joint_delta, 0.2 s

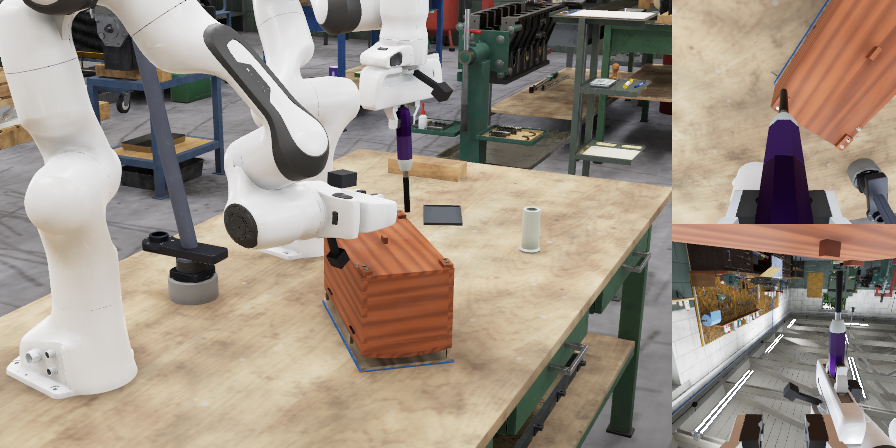R joints 27 -10 -5 158 120 67 27, 425 -65 285, 25 96 -7, -97 25 -1, 25. L joints 31 -34 -1 146 0 68 -165, 376 177 365, -1 0 -100, -26 -97 0, 28. Camera 1131 -1455 757, -46 83 -32, 88 48 -1

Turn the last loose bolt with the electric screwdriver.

L500499500499500501500472
